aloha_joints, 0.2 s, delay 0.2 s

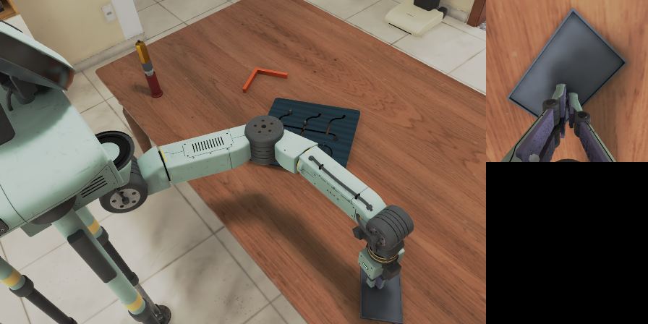R joints 12 88 88 78 -88 -91 7, 606 -472 25, 0 0 -100, -99 12 0, 2. Torso joints 617. Base. Camera 178 -700 1014, 31 57 -76, 80 -58 -11
[0.217, 1.537, 1.541, 1.353, -1.532, -1.592, 0.123, 0.02, 0.617, 0.000, 0.000, 0.000]

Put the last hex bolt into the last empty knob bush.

[0.219, 1.485, 1.476, 1.354, -1.466, -1.642, 0.127, 0.03, 0.616, 0.000, 0.000, 0.000]
